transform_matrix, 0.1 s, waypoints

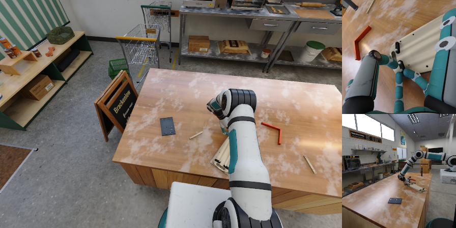R 603 -152 39, -27 -71 -65, 24 60 -76, 19, tips 0 -17 133, 113 -37 129, 10 16 133, -9 14 133, -112 -37 129. Base. Camera 18 198 900, 61 9 -78, 15 -99 0
matrix: -0.931 0.241 -0.274 0.603 0.365 0.600 -0.712 -0.152 -0.007 -0.763 -0.646 0.039; gripper: 0.019; thumb: 0.000 -0.017 0.133; index: 0.113 -0.037 0.129; middle: 0.010 0.016 0.133; ring: -0.009 0.014 0.133; little: -0.112 -0.037 0.129
base: 0.000 0.000 0.000

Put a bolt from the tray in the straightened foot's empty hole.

matrix: -0.931 0.234 -0.280 0.602 0.365 0.597 -0.714 -0.154 0.000 -0.767 -0.642 0.044; gripper: 0.027; thumb: 0.000 -0.020 0.133; middle: 0.014 0.022 0.134; ring: -0.011 0.016 0.133; little: -0.113 -0.037 0.129
